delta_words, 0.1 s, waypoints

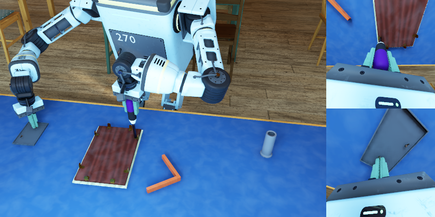R -572 861 1071, 0 100 -1, -76 -1 -65, 2. L -123 704 967, 4 99 12, -91 -1 41, 32. Base. Camera 878, 0 59 81, 100 0 0

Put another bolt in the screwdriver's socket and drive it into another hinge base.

R up 12 cw 1 close 2 L left 8 down 9 near 38 tipaway 15 tipright 3 close 32 B500500500
